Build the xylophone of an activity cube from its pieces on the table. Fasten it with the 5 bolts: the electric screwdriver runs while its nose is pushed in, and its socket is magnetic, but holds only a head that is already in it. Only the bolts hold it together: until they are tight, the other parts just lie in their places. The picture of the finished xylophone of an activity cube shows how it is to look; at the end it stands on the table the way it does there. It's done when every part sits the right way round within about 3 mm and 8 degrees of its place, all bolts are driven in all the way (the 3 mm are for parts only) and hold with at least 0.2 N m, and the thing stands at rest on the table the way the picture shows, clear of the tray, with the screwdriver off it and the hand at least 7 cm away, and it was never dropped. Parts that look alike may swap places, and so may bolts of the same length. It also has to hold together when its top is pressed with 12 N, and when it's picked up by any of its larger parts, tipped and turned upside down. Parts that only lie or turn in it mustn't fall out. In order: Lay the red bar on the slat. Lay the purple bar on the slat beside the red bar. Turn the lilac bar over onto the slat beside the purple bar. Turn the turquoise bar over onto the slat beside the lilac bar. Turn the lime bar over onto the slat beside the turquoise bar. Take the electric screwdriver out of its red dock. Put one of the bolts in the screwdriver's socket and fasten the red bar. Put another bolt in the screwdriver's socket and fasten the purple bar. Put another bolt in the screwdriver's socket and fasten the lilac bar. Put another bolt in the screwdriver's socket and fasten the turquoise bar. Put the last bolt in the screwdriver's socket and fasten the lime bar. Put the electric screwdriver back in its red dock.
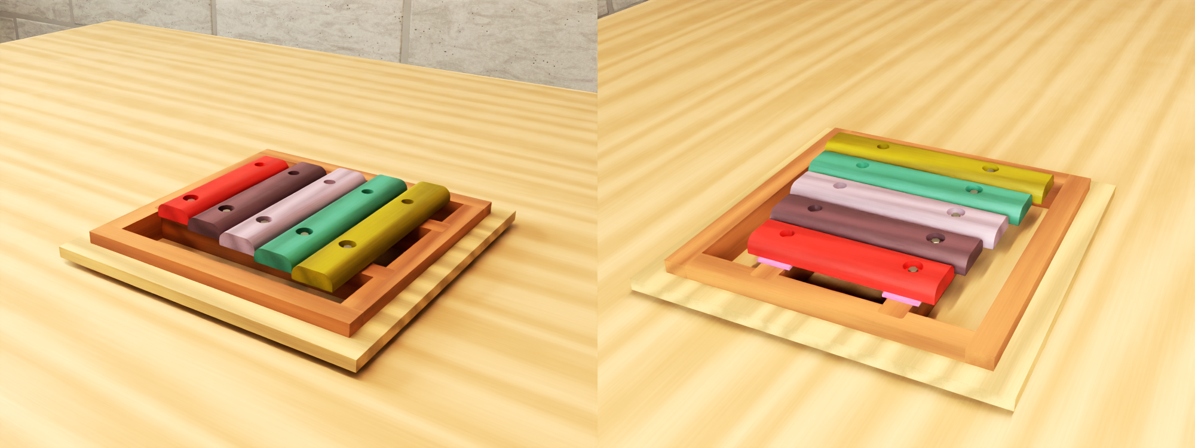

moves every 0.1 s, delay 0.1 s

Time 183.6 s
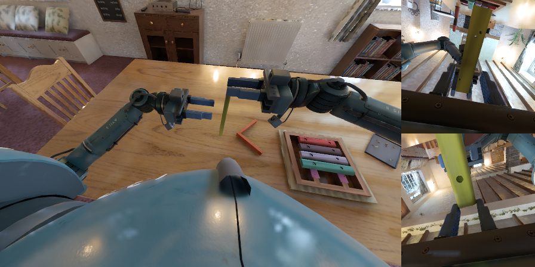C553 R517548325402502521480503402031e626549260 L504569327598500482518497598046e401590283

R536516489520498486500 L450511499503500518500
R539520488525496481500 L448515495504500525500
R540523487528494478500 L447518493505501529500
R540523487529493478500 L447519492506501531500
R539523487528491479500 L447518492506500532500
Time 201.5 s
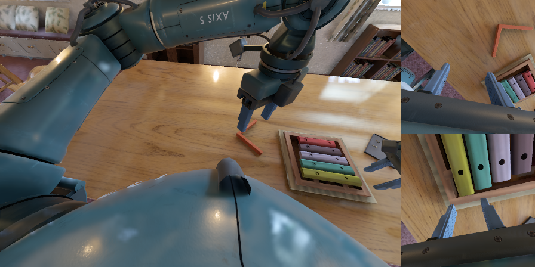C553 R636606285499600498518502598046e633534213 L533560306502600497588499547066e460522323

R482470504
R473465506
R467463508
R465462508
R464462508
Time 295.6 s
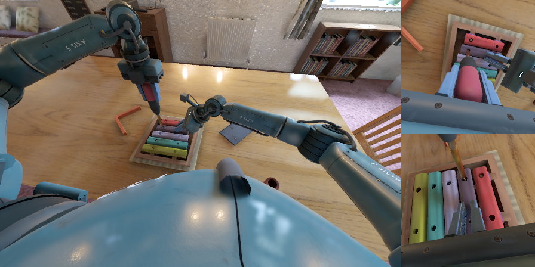C553 R472614343428569511516501599010e575569295 L459575347500600498598500480035e395536308

L500501500
L500501500
L500501500
L500501501
hold
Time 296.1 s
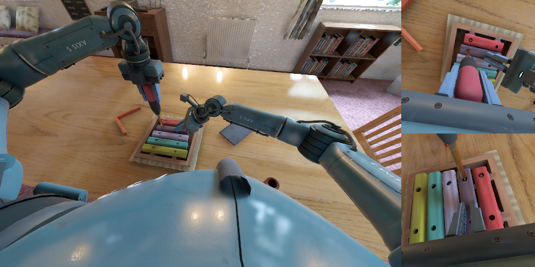C553 R472614343428569511516501599010e575569295 L459576347500600498598500480035e395537308

hold
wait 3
L500500500
L500502500
L500504500
L500505500
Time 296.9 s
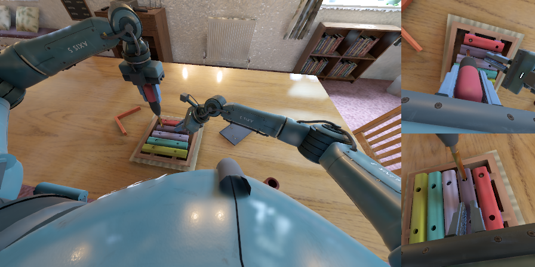C553 R472614343428569511516501599010e575569295 L459577347500600497598500480035e395537308

L500505500
L500507500
L500508501
hold
hold
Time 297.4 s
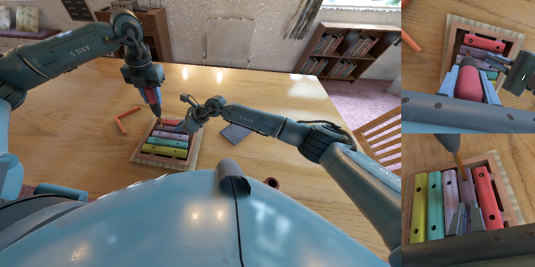C553 R472614343428569511516501599010e575569295 L459579347500600497598500480035e395538308

L500506500
hold
hold
hold
hold
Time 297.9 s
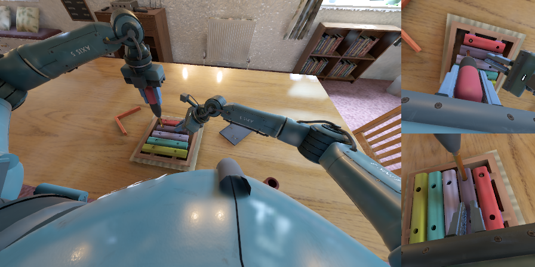C553 R472614343428569511516501599010e575569295 L459579347500600498598500480035e395538308

hold
L499506500
hold
hold
L500506501
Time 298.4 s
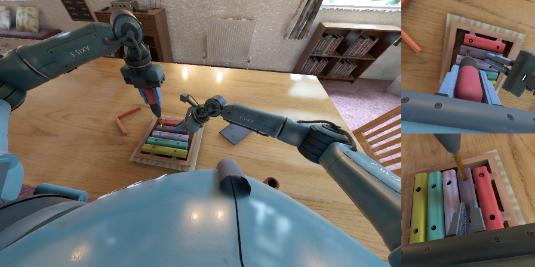C553 R472614343428569511516501599010e575569295 L459579347500600498598499480035e394538308

hold
hold
hold
L500506500
hold
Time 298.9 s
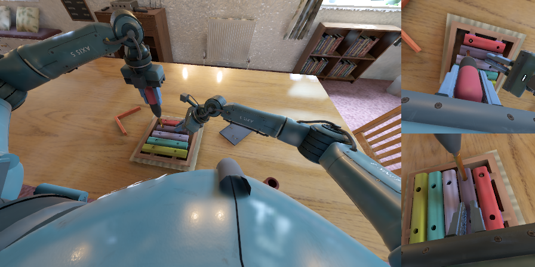C553 R472614343428569511516501599010e575569295 L459579347500600497598500480035e395538308

hold
hold
L499506500
hold
hold
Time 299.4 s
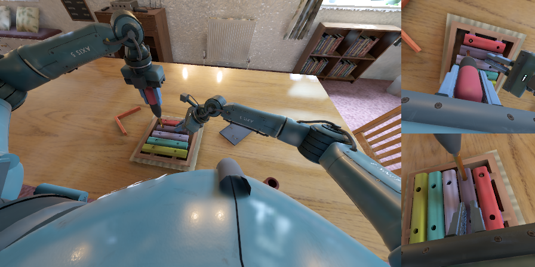C553 R472614343428569511516501599010e575569295 L459579347500600498598499480035e394538308

L500506501
hold
L500506500
hold
hold
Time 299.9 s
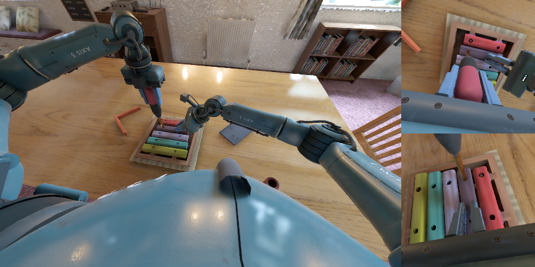C553 R472614343428569511516501599010e575569295 L459579347500600498598500480035e394538308

hold
L500507501
hold
hold
hold
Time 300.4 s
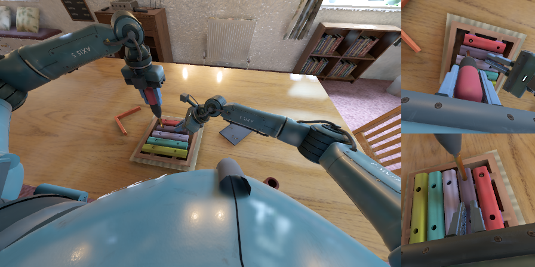C553 R472614343428569511516501599010e575569295 L459580347500600497598500480035e395538308

hold
hold
hold
L500507500
hold
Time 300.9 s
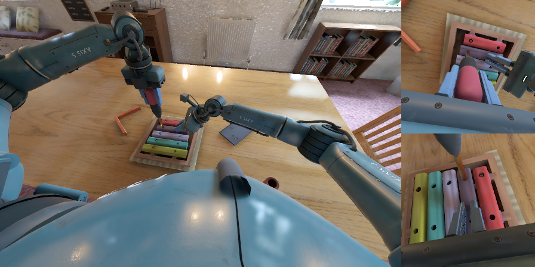C553 R472614343428569511516501599010e575569295 L459580347500600497598500480035e395538308

hold
hold
L499507500
hold
hold
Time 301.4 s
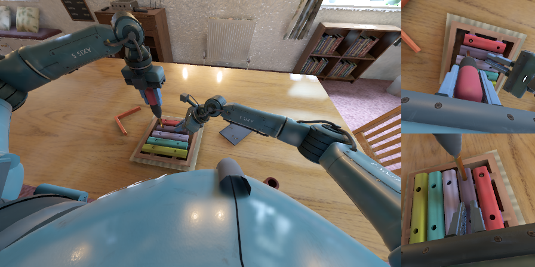C553 R472614343428569511516501599010e575569295 L459580347500600498598500480035e394538308

hold
hold
hold
hold
hold
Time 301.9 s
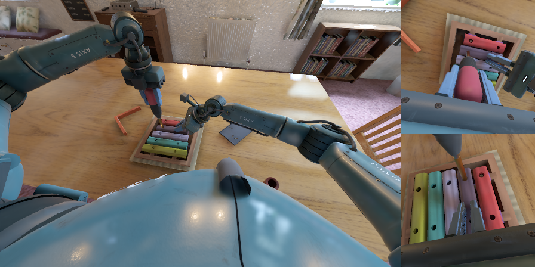C553 R472614343428569511516501599010e575569295 L459580347500600498598499481035e394538308

hold
hold
hold
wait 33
L500503500
L500496500
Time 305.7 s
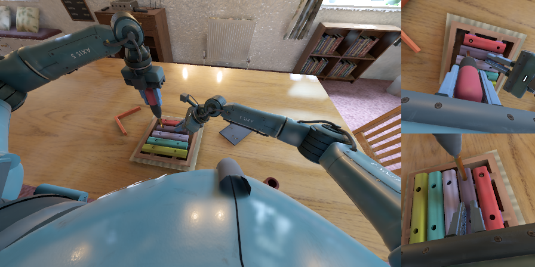C553 R472614343428569511516501599010e575569295 L459580347500600498598499480035e394538308

L500485500
L500473500
R502498499 L504466499499500497500
R503492499 L512471497498500492500
R508483499500500499503 L519480495498500488500
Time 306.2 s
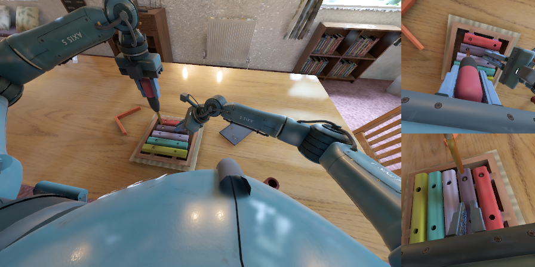C553 R472613343429569511516501599010e576568295 L461569346504600496598496480035e396534309

R516477498500499496503 L523489493498500485500
R529482497500498489496 L525495492497501484500e496504497
R543496495501497481500 L525496493497500484500
R553507494501495476500 L523496494497500484500
R558512494500494474500 L520497494497500486500
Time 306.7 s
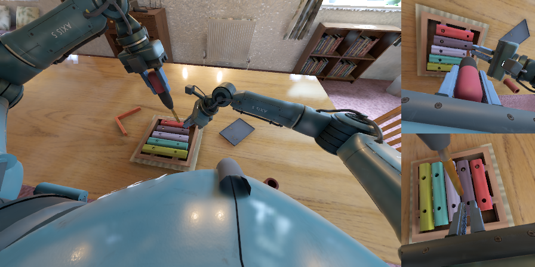C553 R488608341444582509512497599006e585557296 L473564343531595492593468481035e394538307

R559512495499494473500 L518497495498500488500
R559512495499494473500 L518497495498500488500
R560511495498494473500 L516497496498500489500
R560510494498493473500 L511497497499500492500
R556509495497494474500 L507498498500500495500
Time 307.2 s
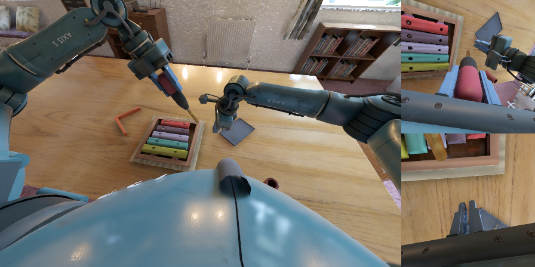C553 R521614338489599504499496600006e591546296 L482563340551585488583448482035e393542306

R549507496497495477500 L506498498499500495500
R537505497497496483500 L505499498499500496500
R526504498498497488500
R515502499499498493500
R506501499
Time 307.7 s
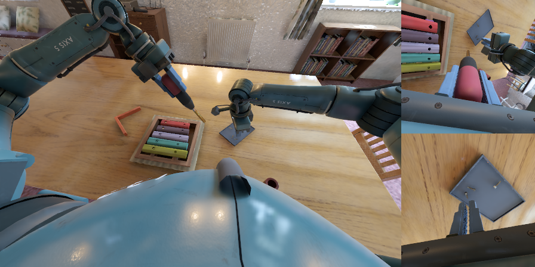C553 R543617336521598500491502600006e592543296 L485563340556582487580443483035e393543306

hold
hold
hold
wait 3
R500504500500499499500
R499510500
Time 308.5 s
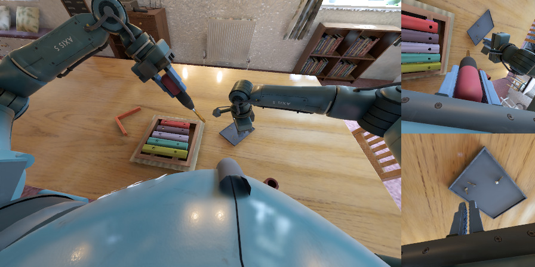C553 R543617336522597500490502599006e592543296 L485563340556582487580443483035e393543306

R499513500500498500500
R499513500
R500511500
R499508500
R500506500
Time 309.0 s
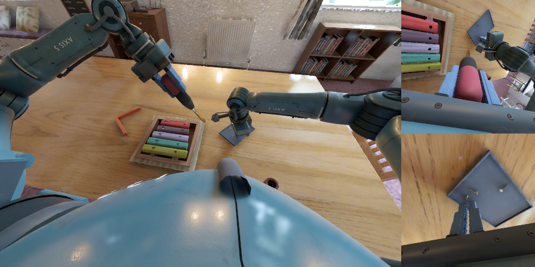C553 R543624336522597500488502599006e590546296 L485563340556582487580443483035e393543306

R500505500
R500504500
hold
R500502500
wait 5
R500501500500499500504
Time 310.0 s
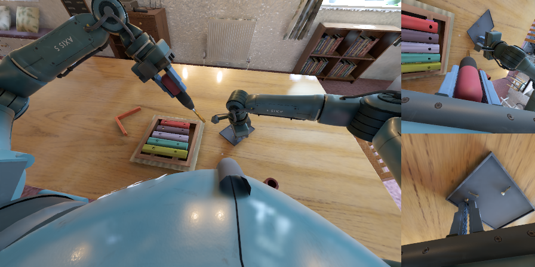C553 R543625336523597500488503599006e590547297 L485563340556582487580443483035e393543306

R500501500500499500504
R500500499500500500497
R499500499
R498500501500500502500
R497500502499500506500
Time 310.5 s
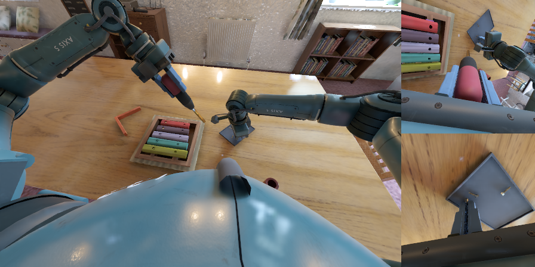C553 R542625336522597500488502599003e590547297 L485563340556582487580443483035e393543306

R498500502499501510500
R500501501499500513500
R500502500498500512500
R500502500499500509500
R499502500500500506500
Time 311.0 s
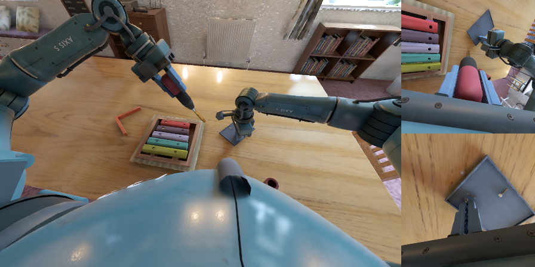C553 R541626336504600498488503599003e597549292 L485563340556582487580443483035e393543306

hold
hold
hold
hold
R500500500499500500495
hold
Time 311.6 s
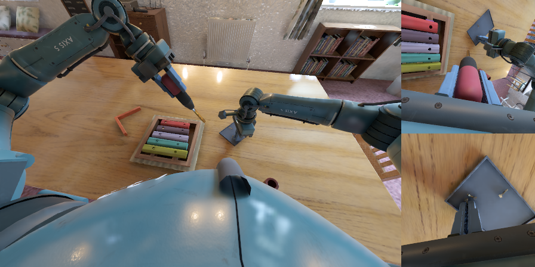C553 R541626336500600497487502599003e597550292 L485563340556582487580443483035e393543306

R500500500500500500500
hold
hold
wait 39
R500499500
R500493500
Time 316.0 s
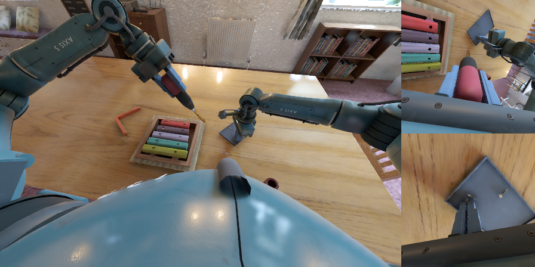C553 R541626336500600497487503599002e597550292 L485563340556582487580443483035e393543306

R499484500 L501499500
R498476499500501503500 L507498499
R497472498501503507500 L513498498
R493478496502506516500 L519498497
R488486493503509525500 L520500496
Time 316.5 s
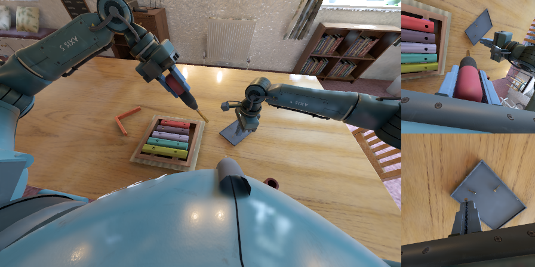C553 R539615336488599500492499600002e603547289 L490562339556582487580443483035e396543309

R485490490502511532500 L517502497
R484489490501511534500 L512504498500500499500
R483488491500511533500 L507505499
R480488493499509529500 L504505499
R474488497499506520500 L503504499
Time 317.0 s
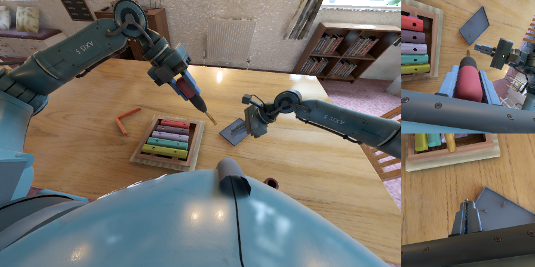C553 R529608331436576509513499599002e616557272 L496565338556582487580442483035e399544311

R471489501500503512500 L502503499
R476492503500501505500 L501502500
R484495503e493498510 L501501500
R492497502 L501500500
hold
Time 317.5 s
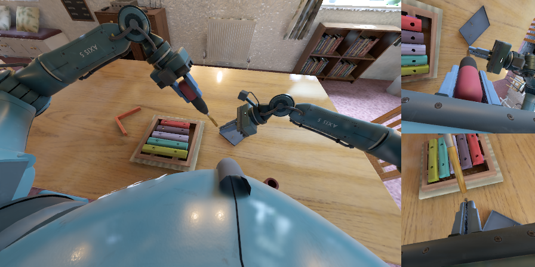C553 R518604332429569511516501599002e613559275 L497566338556582487580442483035e400545311

R501499499
hold
hold
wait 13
L501501500
L501502499
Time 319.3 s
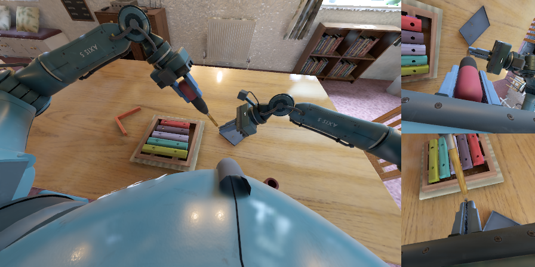C553 R518604332429569511516501599002e614559275 L497567338556582487580442483035e400545311

L502502499
L502501499
L501501500
L500501500
hold
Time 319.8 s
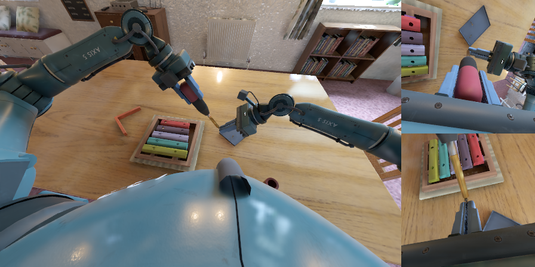C553 R518604332429569511516501599002e613559275 L497568338556582487580442483035e400545311

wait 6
L501499499
hold
L501500499
L501501499
hold
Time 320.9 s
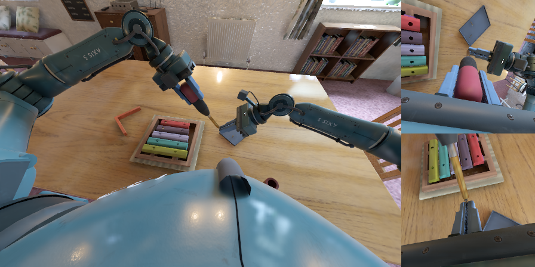C553 R518604332429569511516501599002e613559275 L498568337556582487580442483035e401546311

L501500500502503499500
L501500499508512498500
L501500499512518498500
R499499500 L501500499514521498500
L501500500514521497500
